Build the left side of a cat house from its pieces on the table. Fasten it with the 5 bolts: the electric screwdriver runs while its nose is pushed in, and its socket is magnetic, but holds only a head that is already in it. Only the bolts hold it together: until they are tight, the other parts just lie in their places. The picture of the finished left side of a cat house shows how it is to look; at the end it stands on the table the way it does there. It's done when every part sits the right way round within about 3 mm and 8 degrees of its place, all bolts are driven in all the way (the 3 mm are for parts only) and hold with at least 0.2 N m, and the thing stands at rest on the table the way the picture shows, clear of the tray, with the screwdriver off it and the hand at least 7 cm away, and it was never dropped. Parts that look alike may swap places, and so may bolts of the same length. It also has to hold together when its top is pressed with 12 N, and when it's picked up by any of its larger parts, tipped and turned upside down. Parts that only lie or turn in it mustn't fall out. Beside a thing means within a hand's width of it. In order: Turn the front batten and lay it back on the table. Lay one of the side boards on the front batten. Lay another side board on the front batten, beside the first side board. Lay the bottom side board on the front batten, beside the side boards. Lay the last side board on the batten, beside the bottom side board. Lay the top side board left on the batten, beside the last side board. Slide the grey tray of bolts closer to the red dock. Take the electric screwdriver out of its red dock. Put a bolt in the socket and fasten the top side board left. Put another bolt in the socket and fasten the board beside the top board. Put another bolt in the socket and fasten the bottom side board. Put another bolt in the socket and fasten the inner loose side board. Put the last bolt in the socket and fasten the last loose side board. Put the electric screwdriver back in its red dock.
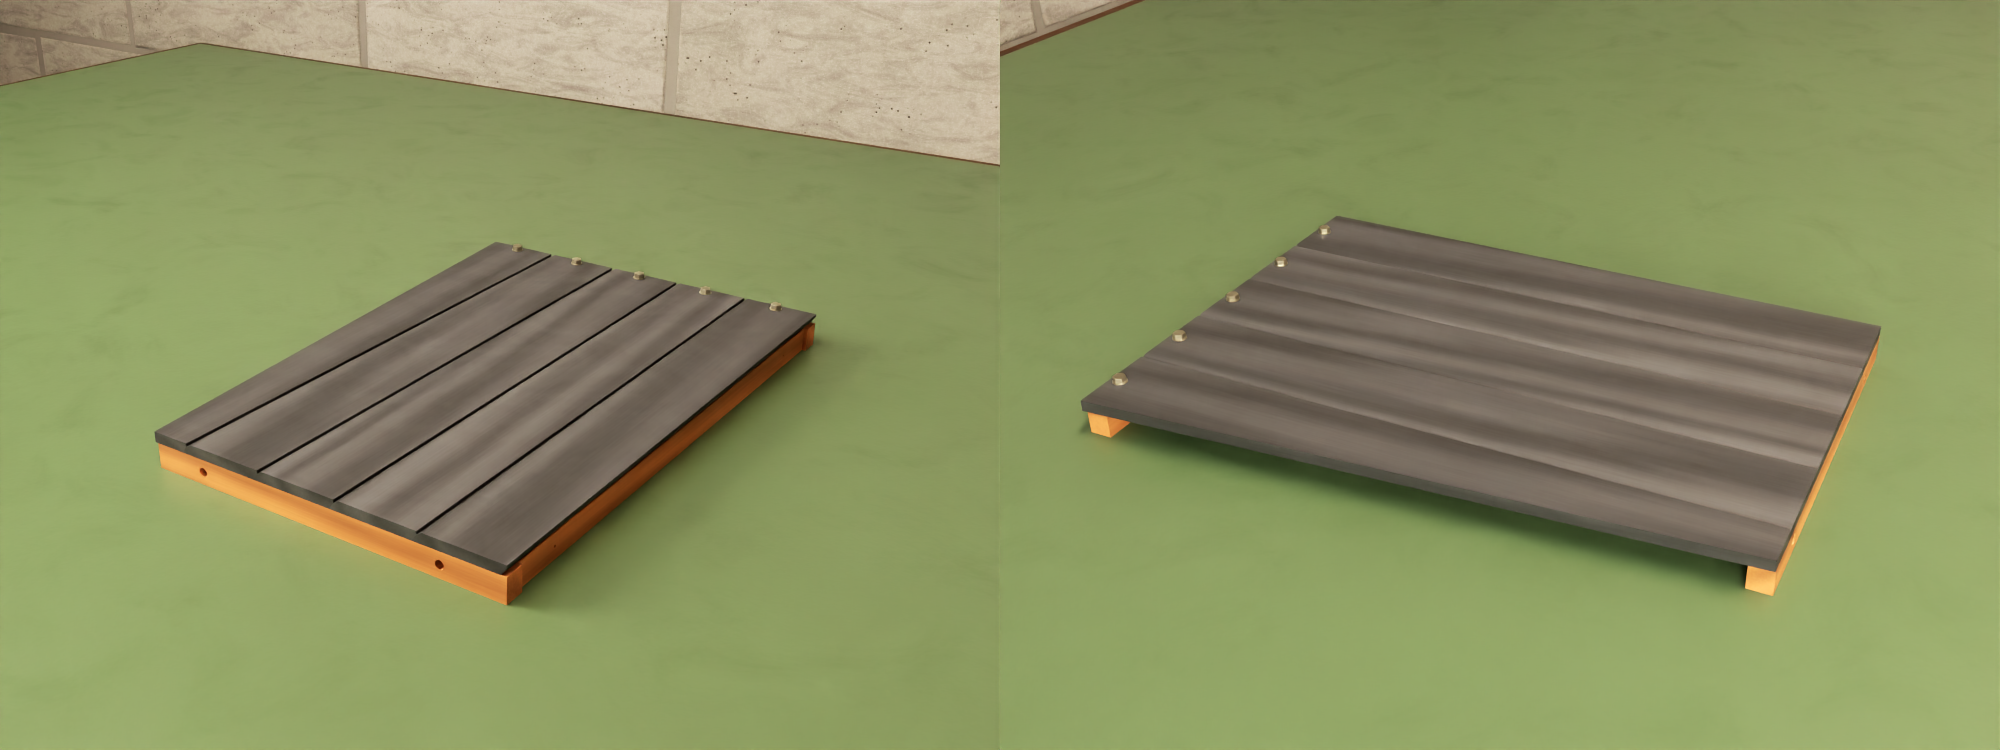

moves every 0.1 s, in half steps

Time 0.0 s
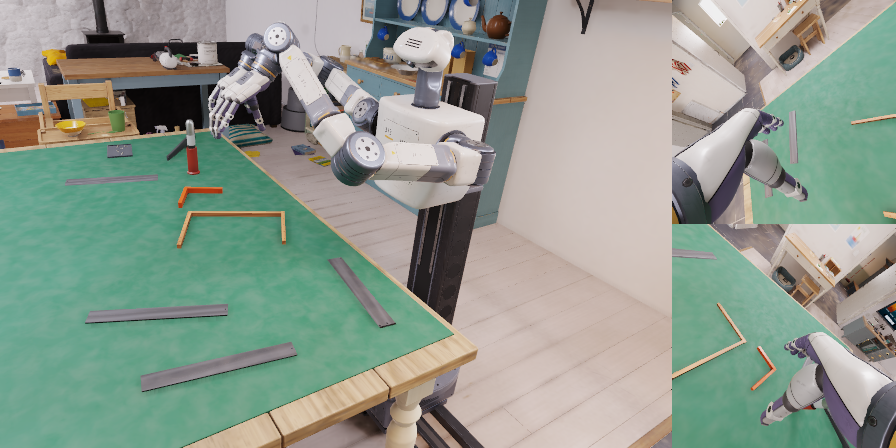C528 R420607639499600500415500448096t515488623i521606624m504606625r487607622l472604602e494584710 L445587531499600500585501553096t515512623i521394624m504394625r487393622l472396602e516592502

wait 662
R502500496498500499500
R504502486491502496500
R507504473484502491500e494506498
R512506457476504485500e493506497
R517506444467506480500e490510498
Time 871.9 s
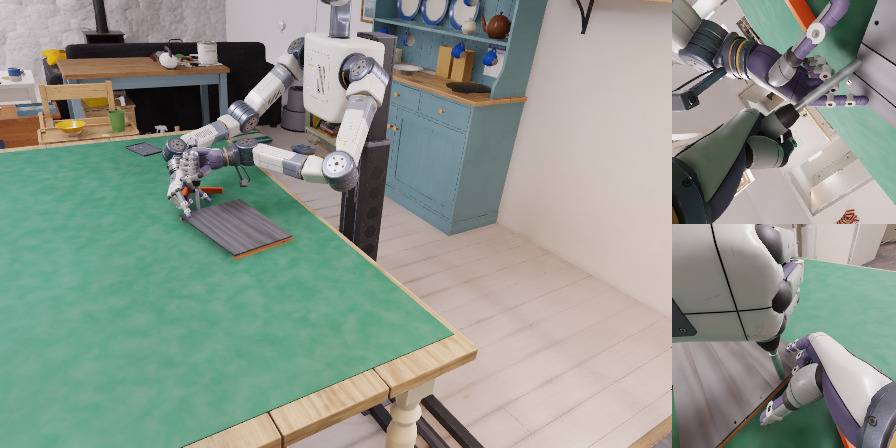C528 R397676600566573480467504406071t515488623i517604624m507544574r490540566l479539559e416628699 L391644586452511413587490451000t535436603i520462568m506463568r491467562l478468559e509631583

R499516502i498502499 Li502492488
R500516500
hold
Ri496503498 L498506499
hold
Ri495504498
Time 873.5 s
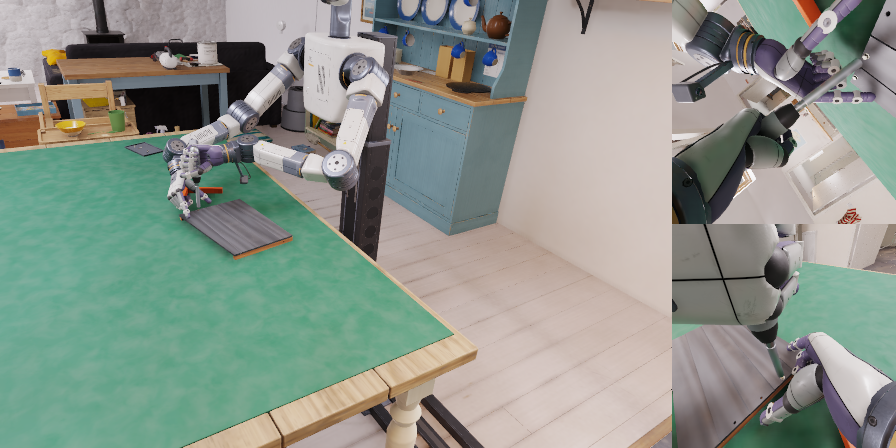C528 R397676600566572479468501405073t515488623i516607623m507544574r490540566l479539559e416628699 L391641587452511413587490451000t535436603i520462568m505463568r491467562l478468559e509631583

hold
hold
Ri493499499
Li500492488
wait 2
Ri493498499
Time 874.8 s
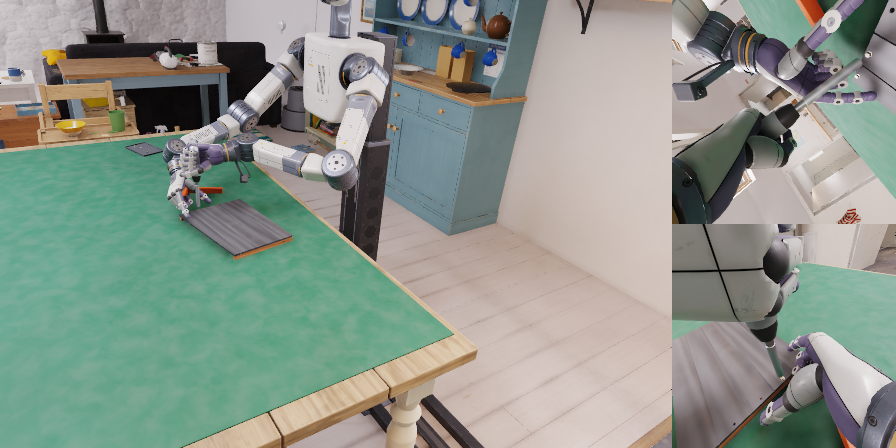C528 R397676599566572478468501405072t515488623i515607623m507544574r490540566l479539559e416628699 L391640587452511413587490451000t535436603i520462568m505463567r491467562l478468559e508630582

Ri494490502
Ri494488503
R499516506i494486503
Ri495485503
hold
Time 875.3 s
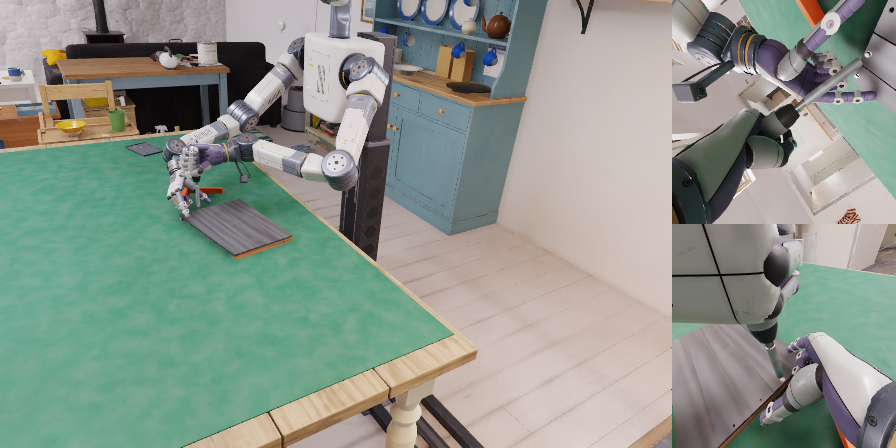C528 R397676599566572478468501405071t515488623i515605624m507544574r490540566l479539559e416628699 L391640586452511413587490451000t535436603i520462568m505463567r491467562l478468559e508630582

hold
Li502492488
Lm501492490
Ll500490488
hold
hold
Li501492488
Lm500492489
hold
Lm499492489
hold
Ri496486503
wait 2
Ri496487502 Li500492488r498491494
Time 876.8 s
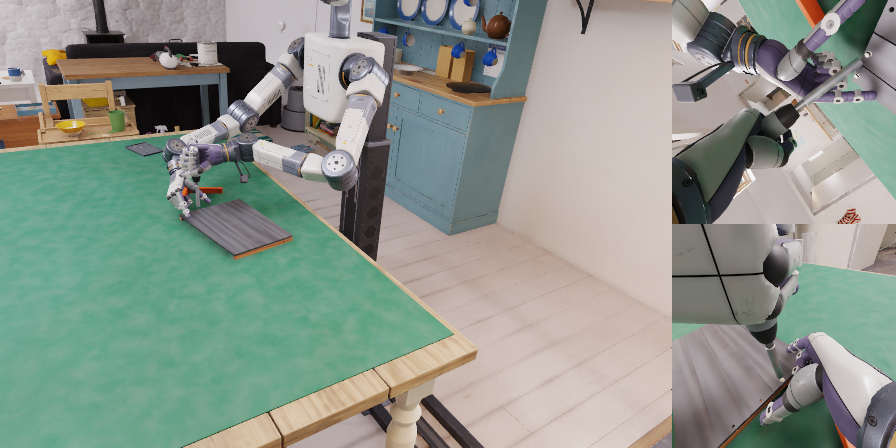C528 R397676599565572478467501405071t515488623i515604624m507544574r490540566l479539559e416628699 L391640586452511413587490451000t535436603i520462568m505463567r491467562l478468559e508630582

hold
Lm500492490
hold
Ri497487502 Lr499491493
Li501492488
hold
hold
hold
hold
Lr499491493
hold
hold
hold
Ll499491488
hold
Li502492488
hold
hold
hold
Ri496487502 Li501492488
hold
hold
Ll500490488
Lr500491493
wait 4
Lr499491494
R501512507 L498494499
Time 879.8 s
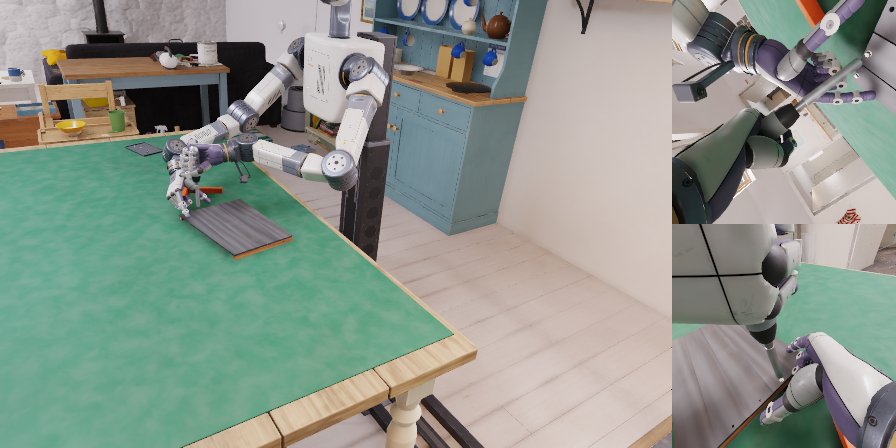C528 R397676599565572478467501406071t515488623i515603624m507544574r490540566l479539559e416628699 L391640586452511413587490451000t535436603i520462568m505463567r491467562l478468559e508630582

R501506507 L498488499r498491493
R501494509 L498478499
R499484513t500503501i497489503 L500470500i500492488e492486488
R491474522506498502500t500512501i501487496 L500464500
R481466533502496505500i503493494e475498537 L499466502
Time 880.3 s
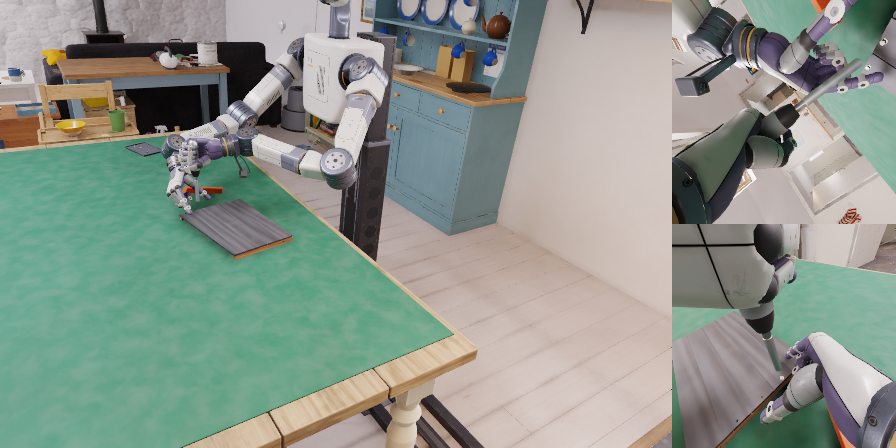C528 R397674601566573480467504406063t515489623i512592627m507544574r490540566l479539559e415629703 L391636586452511413587490451000t535436603i520462568m505463567r491467562l478468559e507628580

R469470552503494508500t500511500i503497492 L499474502
R459480571502492510500t500509496i502493484 L500484500i501492488
R451486584502492512500t500511490i502491487 L500492500
R449490589501490513500t500513483i501491490
R448490591502490516500t500511486i501491498
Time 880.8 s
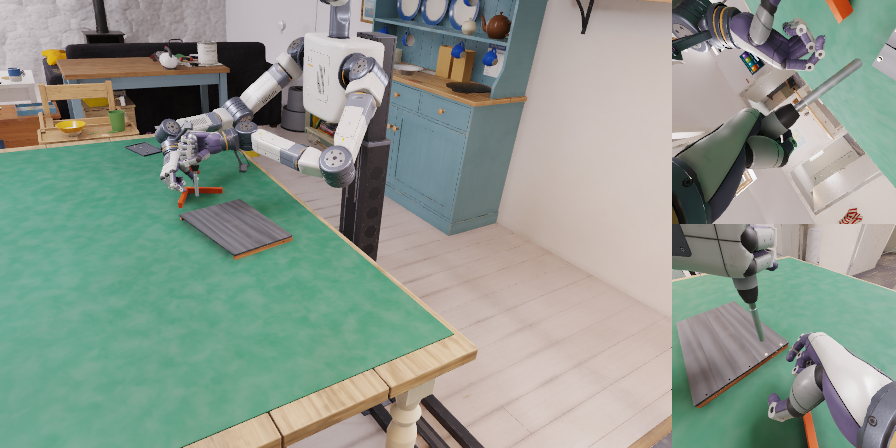C528 R386668619559579485473502404033t516512615i517575608m507544574r490540566l479539559e408629717 L390631586452511413587489451000t535436603i520462568m505463567r491467562l478468559e507626579

R447490593502490516500t501510491i501488500
R447490595500490515500t501509497i501493500
R447492595501490513500t501511499i500495500
R447492595503490514500t501509500i500498500
R446492592503490514500t500504500i500499500
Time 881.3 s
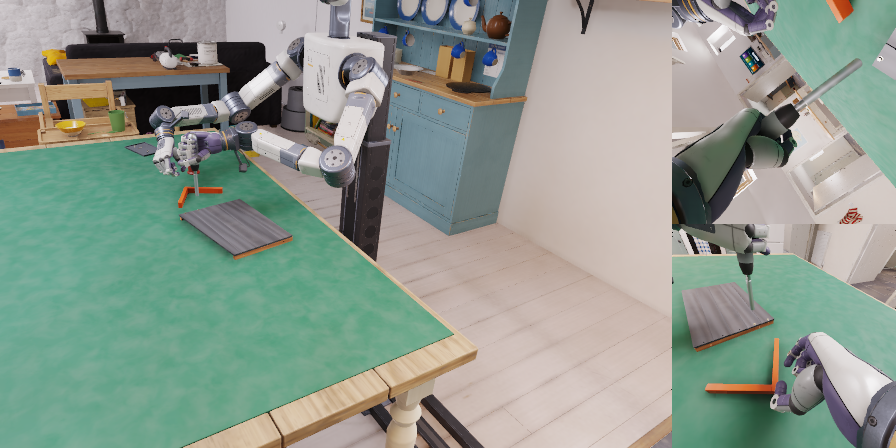C528 R372666643549587491481500402012t517527606i518564608m507544574r490540566l479539559e403628733 L390631586452511413587490451000t535436603i520462568m505463567r491467562l478468559e507626579

R445490594502490516500t500499499i501494498m500500499r500500499l500500499
R445490594502490516500t500505497i502489495m500500497r500500497l501500497
R447490593502490516500t501510495i503487493
R448492591501490513500t501509497i501493497m500500497r500500497l501501497e485476550 Ll499491488
R447494593501490513500t500498502i498509504m500500502r500500502l500500502
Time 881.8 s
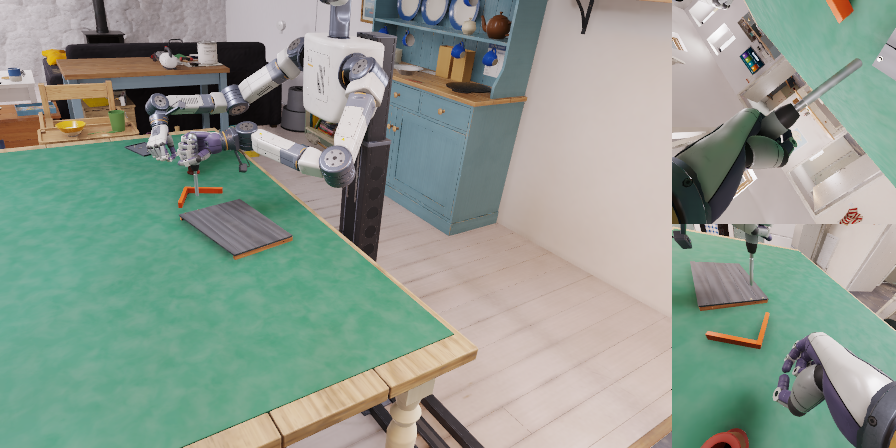C528 R358664666537593496490499401000t518536602i520552602m507544571r490540563l479539556e400623746 L391631586452511413587490451000t535436603i520462568m505463567r491467562l478468559e507626580

R446494592502490516500t500494504r500500502l500500502 Li502492488
R452492582503492514500 Lm500492489
R459494571502492512500m499500502r500500502l500500501
R469496552501494509500r500500501l500500501 Li501492488
R478498536m500500501
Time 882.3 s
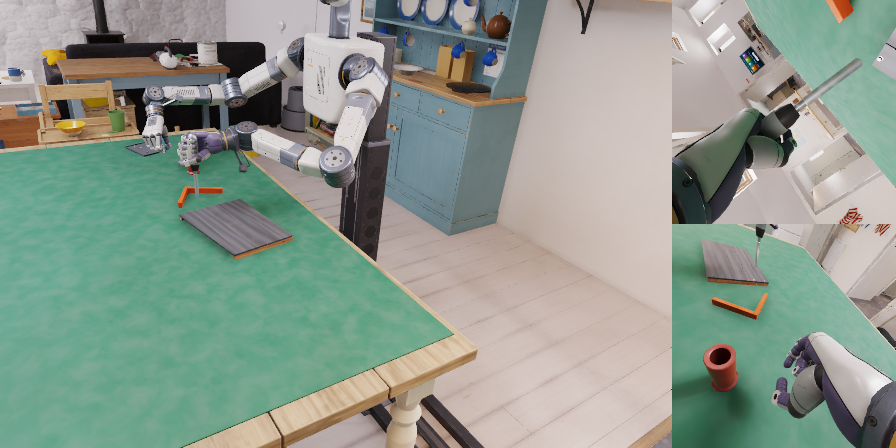C528 R347663685527596499496499400008t518531606i518563607m506543574r490540566l479539559e398618754 L391631586452511413587490451000t535436603i520462568m506463567r491467562l478468559e507626579

R490498519501498503500
Lr499491494
Ll500490488
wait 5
Lr499491493
hold
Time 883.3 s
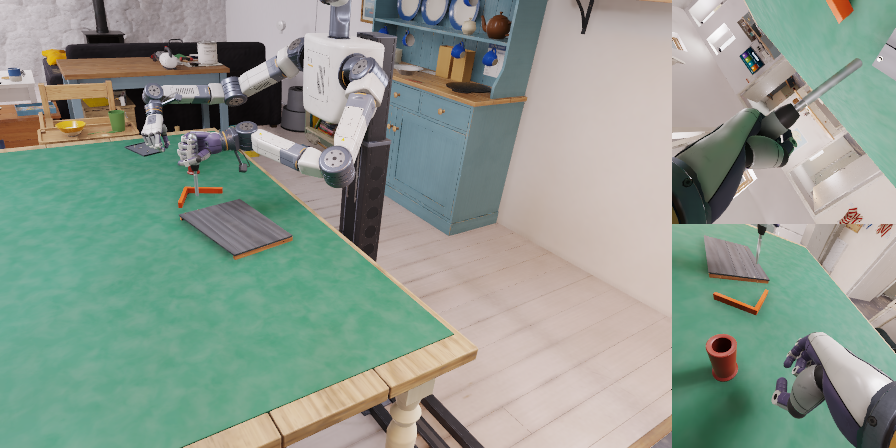C528 R345662688526597499498500400008t518530606i518563607m506543574r490540566l479539559e398618755 L391631586452511413587490451000t535436603i520462568m506463567r491467562l478468559e507627579

B500498500
B500493502
B500485505
B500475508
Lm499492490 B500466511
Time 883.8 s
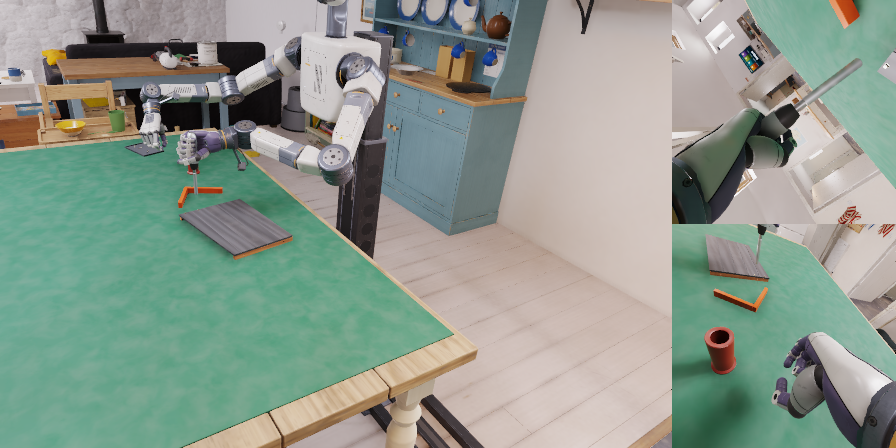C528 R341662692526597500499500400008t518530606i518563607m507543574r490540566l479539559e394618759 L389631590454511412587490453000t535436603i520462568m506463567r491467562l478468559e505627584

Li500492488 B500458513
B499452515
B498445517
B497440518
Li501492488 B496435520
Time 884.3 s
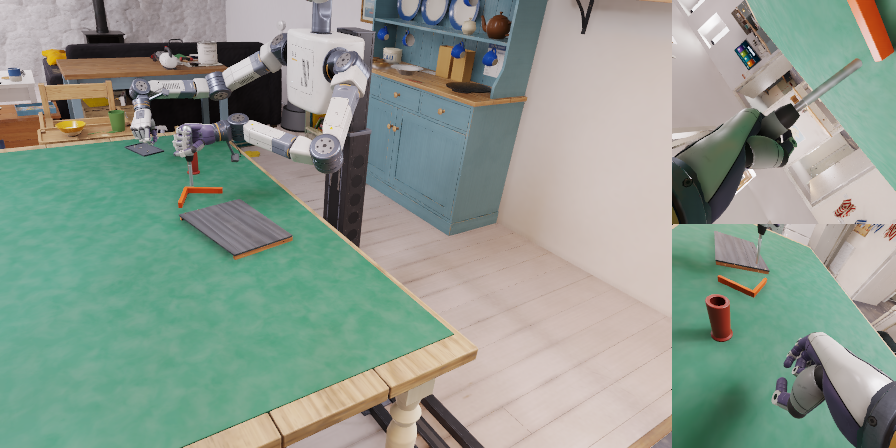C528 R327662706526597502505500400008t518530606i518563607m506543574r490540566l479539559e377618775 L381631608459511409590490458000t535436603i520462568m505463567r491467562l478468559e498626607

B496433521
B495430522
Lm500492490 B492429522
B491430522
B491432522
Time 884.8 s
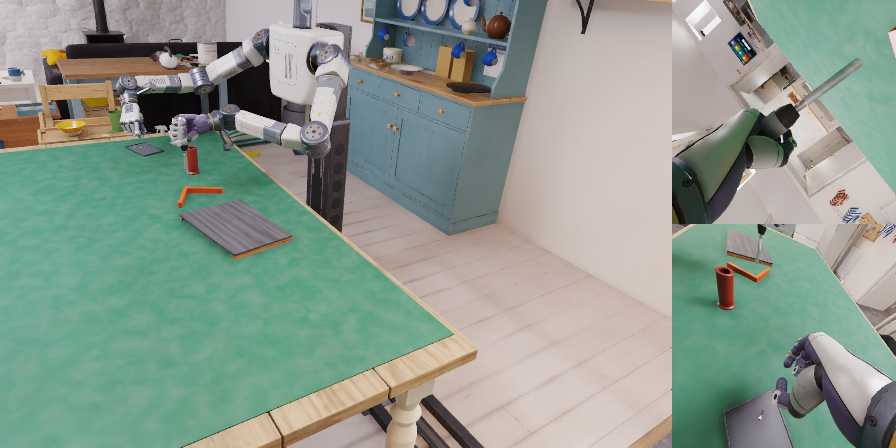C528 R310662725525597503513500401008t518530606i518563607m507543574r490540566l479539559e354618797 L371631631467511406593490465000t535436603i520462568m505463568r491467562l478468559e488627639

B490434521
B490437520
B489441518
B489448517
B490453515
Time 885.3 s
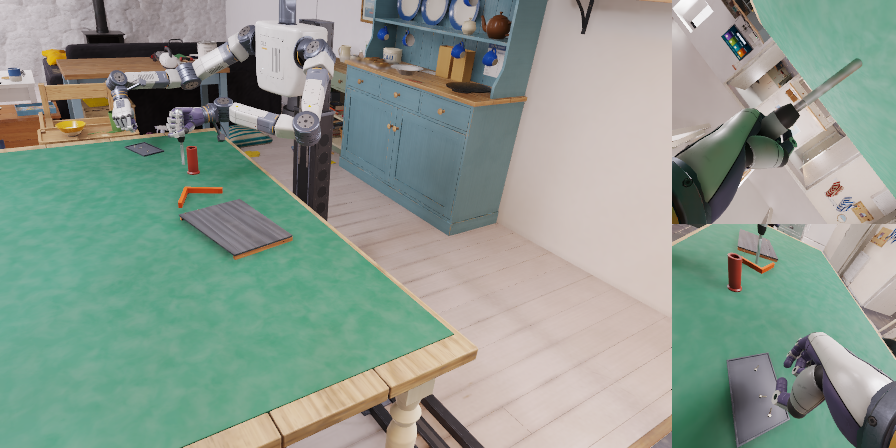C528 R296662740525597505520500402008t518530606i518563607m506543574r490540566l479539559e334618816 L364631652473511404595489472000t535436603i520462568m505463568r491467562l478468559e479627669

Lm500492489 B492461512
Ll499491488 B493469510
Li502492488 B494478507
B496486505
hold
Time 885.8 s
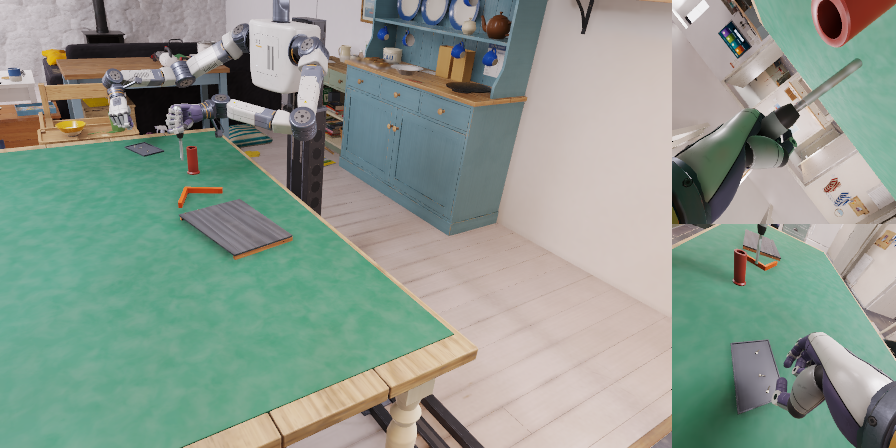C528 R291662747525597506523500403008t518530606i518563607m506543574r490540566l479539559e325618825 L361631660476511404596489475000t535436603i520462568m505463567r491467562l478468559e475627683

Li501492488
hold
hold
hold
hold
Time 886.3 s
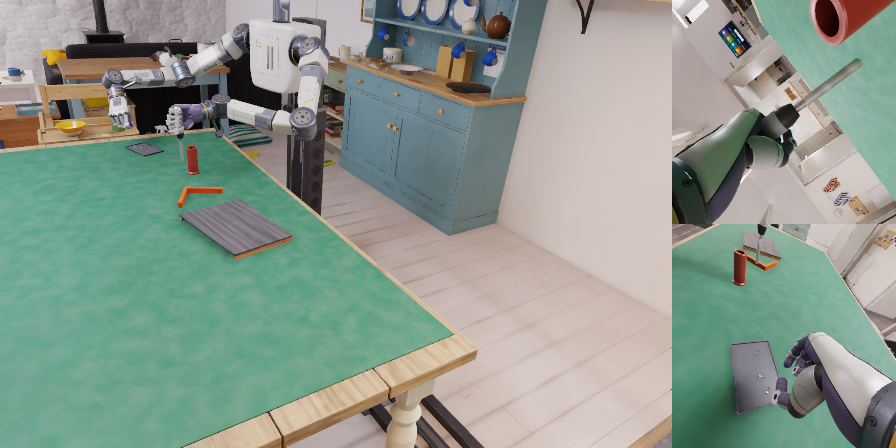C528 R291662747525597506523500403008t518530606i518563607m506543574r490540566l479539559e325618825 L361631660476511404596490475000t535436603i520462568m505463567r491467562l477468559e475627683

Ll500490488
hold
R500500500
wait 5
Lm501492490
hold
hold
hold
Li500492488m500492490r499492493
hold
hold
Li501492488m499492490
R500504500
